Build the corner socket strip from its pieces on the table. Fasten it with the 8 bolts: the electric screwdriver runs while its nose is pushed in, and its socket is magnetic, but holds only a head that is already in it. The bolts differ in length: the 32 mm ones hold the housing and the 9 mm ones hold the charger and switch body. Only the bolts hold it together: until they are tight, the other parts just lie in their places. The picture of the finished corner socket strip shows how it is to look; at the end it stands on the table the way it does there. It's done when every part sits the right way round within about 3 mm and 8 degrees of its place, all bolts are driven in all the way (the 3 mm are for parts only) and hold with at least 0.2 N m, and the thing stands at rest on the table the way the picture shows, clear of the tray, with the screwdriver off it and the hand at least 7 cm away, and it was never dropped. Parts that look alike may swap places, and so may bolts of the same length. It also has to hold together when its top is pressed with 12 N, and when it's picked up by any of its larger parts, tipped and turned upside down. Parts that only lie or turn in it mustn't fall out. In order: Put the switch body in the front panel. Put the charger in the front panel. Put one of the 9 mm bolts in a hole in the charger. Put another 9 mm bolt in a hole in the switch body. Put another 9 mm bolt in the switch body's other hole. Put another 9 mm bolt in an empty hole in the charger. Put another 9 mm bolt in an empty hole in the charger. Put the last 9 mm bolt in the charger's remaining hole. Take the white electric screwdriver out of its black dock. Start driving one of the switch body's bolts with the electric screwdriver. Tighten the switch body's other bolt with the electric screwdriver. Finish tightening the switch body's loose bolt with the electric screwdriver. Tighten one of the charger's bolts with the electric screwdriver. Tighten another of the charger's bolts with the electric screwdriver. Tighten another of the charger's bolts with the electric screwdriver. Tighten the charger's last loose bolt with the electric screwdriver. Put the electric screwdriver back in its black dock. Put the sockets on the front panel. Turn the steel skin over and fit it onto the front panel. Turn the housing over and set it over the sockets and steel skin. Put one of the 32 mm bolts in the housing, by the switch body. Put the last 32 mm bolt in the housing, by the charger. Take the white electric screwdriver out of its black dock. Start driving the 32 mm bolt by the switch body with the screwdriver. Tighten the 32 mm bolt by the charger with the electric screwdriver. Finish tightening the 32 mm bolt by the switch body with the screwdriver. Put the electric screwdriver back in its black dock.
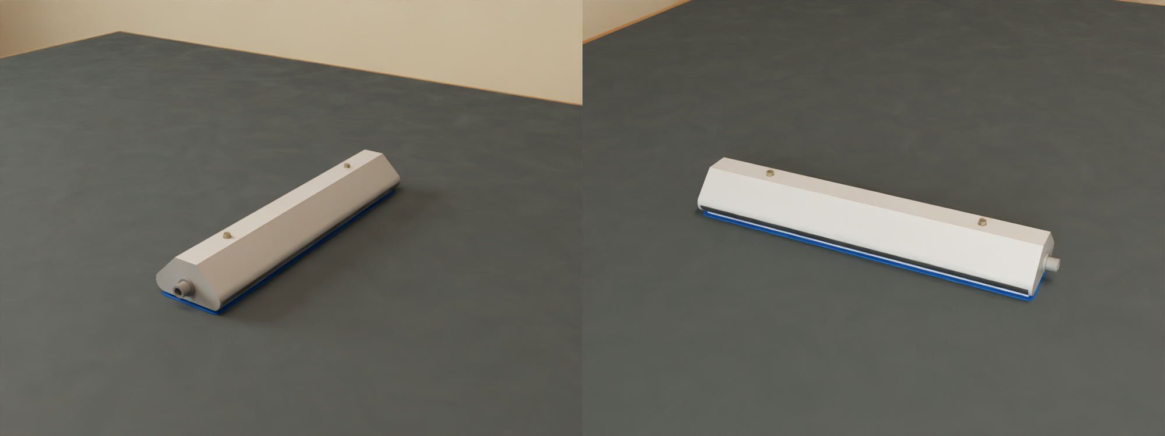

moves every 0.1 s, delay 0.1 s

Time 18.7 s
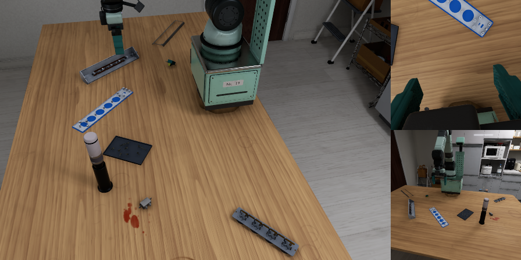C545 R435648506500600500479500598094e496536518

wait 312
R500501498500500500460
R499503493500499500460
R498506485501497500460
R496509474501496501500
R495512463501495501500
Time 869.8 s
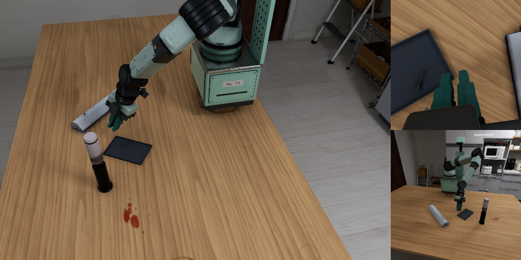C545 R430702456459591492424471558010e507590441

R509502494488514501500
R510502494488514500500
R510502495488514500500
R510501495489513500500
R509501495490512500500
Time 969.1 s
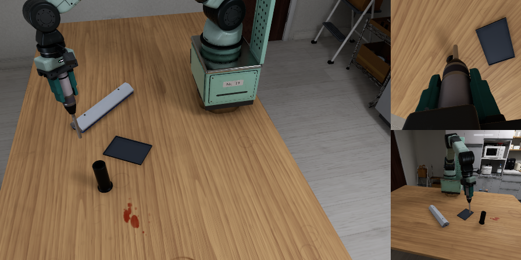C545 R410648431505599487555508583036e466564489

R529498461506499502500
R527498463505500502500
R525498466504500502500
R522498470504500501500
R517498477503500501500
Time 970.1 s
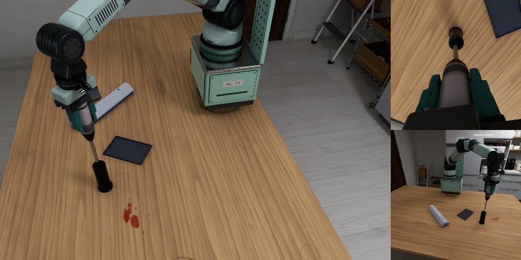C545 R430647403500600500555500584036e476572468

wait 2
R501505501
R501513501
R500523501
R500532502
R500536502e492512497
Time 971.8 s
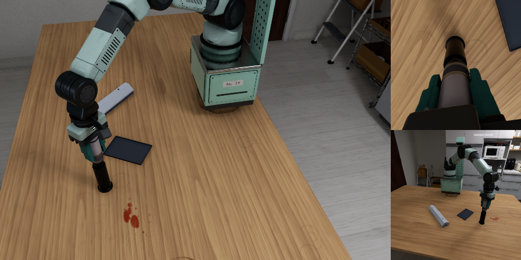C545 R430678404499600500555500584036e472582464

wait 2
R499500501
R499501501
R500501500
R500501501
R500501501
R500502501
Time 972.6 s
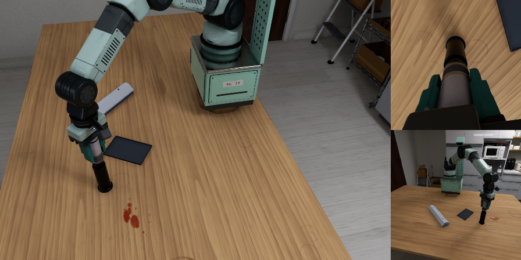C545 R430678404500600499555501584036e472582464

R500499500
R500498501
hold
hold
hold
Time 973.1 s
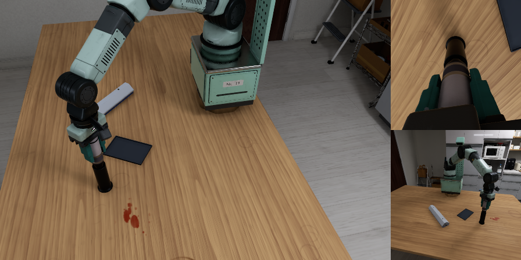C545 R430679404500600499555501584036e472582464

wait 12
R500500501501500500523
hold
hold
hold
hold
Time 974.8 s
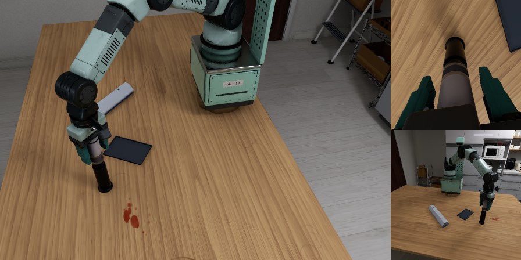C545 R430678404500600500555500584059e472583463

hold
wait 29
R500497500500500500535
R500492499
R500485499
R500477500
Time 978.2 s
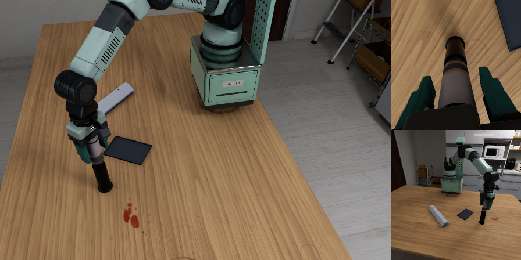C545 R430676404500600500555500584066e472582464

R500470500
R499465499
R498465499
R499469501
R500474501
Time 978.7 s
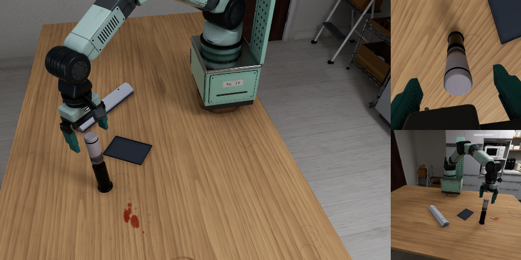C545 R429659404499600500555500584094e475575466

R501481500
R501488499
hold
R500499500
hold
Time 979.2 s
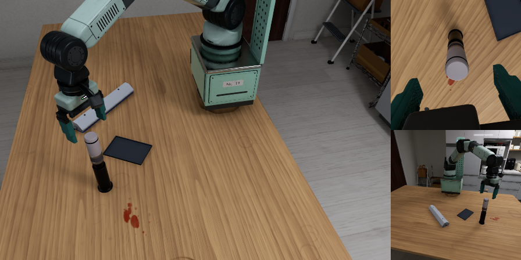C545 R430652404500600500555500584094e476572467

hold
hold
hold
hold
hold
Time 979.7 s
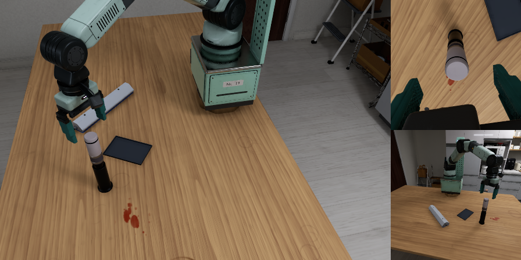C545 R430652404500600500555500584094e476572467

hold
hold
hold
hold
hold
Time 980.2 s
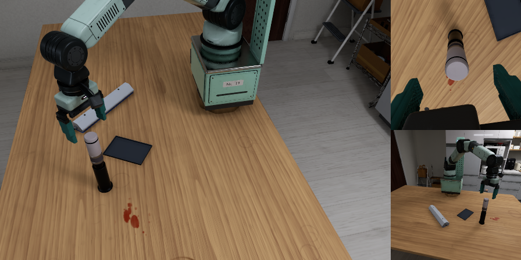C545 R430652404500600500555500584094e476572467

done
